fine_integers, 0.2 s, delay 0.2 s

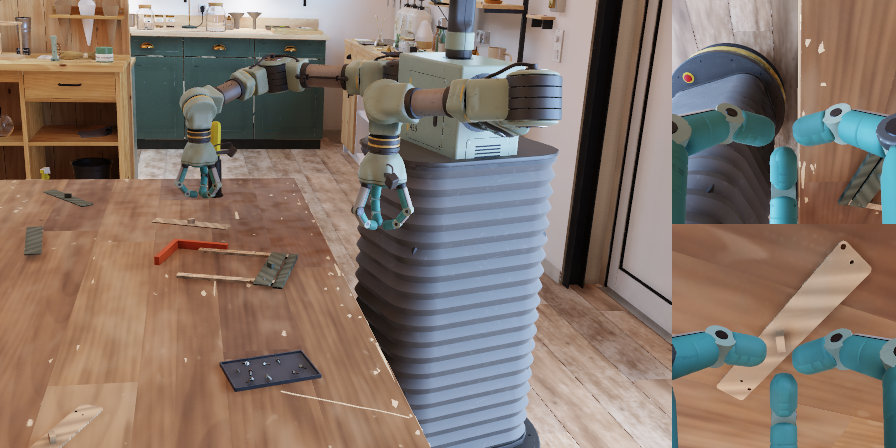R 528 -381 70, -1 0 -100, 46 89 0, 17, tips 0 -21 133, 13 7 129, -13 7 129. L 368 290 176, 0 0 -100, 97 22 0, 14, tips 0 15 133, 13 -8 133, -13 -8 133. Base. Camera 1088 1594 644, -41 -86 -30, -91 42 4
52844,-38118,6999,-7390,-30422,32,1742,0,-2096,13265,1259,733,12933,-1275,712,12929,36775,28982,17624,19561,24567,47,1448,0,1516,13297,1325,-778,13288,-1302,-783,13264,0,0,0

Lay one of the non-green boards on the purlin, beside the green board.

55897,-38081,1712,-5901,-30829,18,2207,0,-1976,13253,1623,938,13281,-1618,991,13276,36770,28978,17623,19560,24560,28,1448,0,1516,13297,1325,-778,13288,-1302,-783,13264,0,1,-1
